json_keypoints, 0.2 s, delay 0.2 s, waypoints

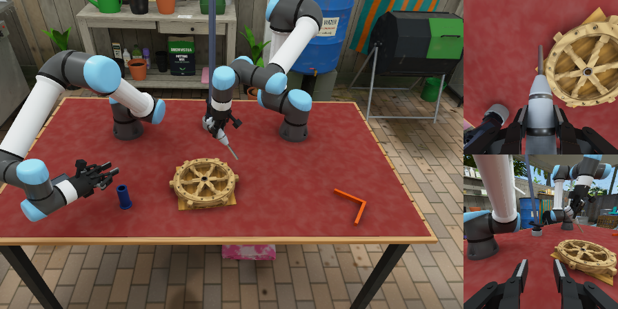R 509 -371 161, -77 63 -10, 64 77 0, 40. L 324 33 208, -20 -5 -98, 79 -59 -13, 37. Camera 1388 25 1001, -76 5 -65, 3 100 4
{"right": {"points": [600.9, -446.7, 172.8, 489.6, -394.0, 161.2, 527.8, -347.6, 161.4]}, "left": {"points": [347.7, 38.9, 325.8, 346.2, 15.6, 204.7, 301.0, 49.5, 212.2]}}

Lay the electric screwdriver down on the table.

{"right": {"points": [601.0, -447.2, 173.1, 489.7, -394.6, 160.9, 527.8, -348.1, 161.3]}, "left": {"points": [268.2, 82.1, 293.8, 294.3, 99.5, 175.6, 257.6, 128.7, 181.2]}}
